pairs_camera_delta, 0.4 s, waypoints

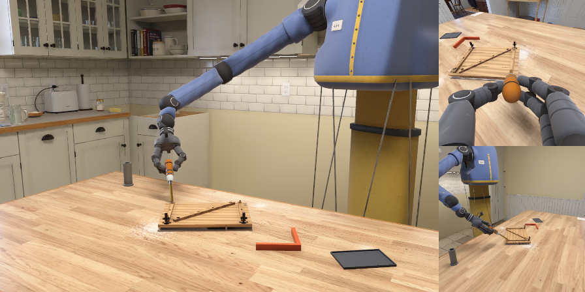R -202 89 1593, 13 74 -66, -99 13 -6, 18, tips 0 -25 175, 15 19 177, -15 13 176. Base. Camera 523, 0 -98 -19

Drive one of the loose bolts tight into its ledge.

position x=-7 y=-28 z=+29 rotation rx=+0.7 ry=+0.0 rz=-0.1 grip=-15 thumb thumb_x=+0 thumb_y=+20 thumb_z=-8 index index_x=+0 index_y=-24 index_z=-11 middle middle_x=+0 middle_y=-4 middle_z=-1 | base forward=+0 left=+0 turn_left=+0.0
